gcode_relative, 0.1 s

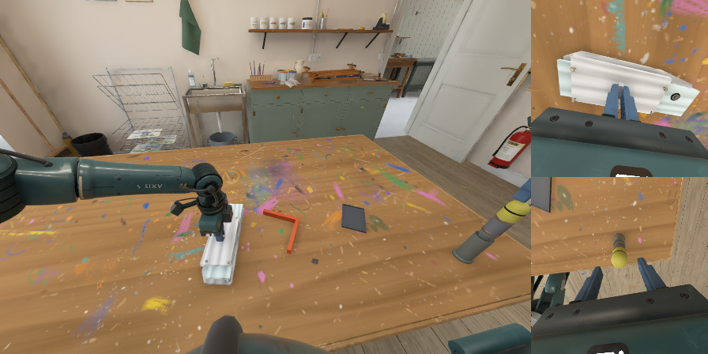R 311 -649 1011, 0 0 -100, 10 -100 0, 62. L 470 54 818, 1 -1 -100, 98 -21 1, 6. Base. Camera 115 -16 1282, 79 -14 -60, -18 -98 0

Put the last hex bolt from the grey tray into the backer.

T2 G91 G1 X-0.4 Y-0.9 Z-1.0 A0.0 B0.0 C0.0 S0.1
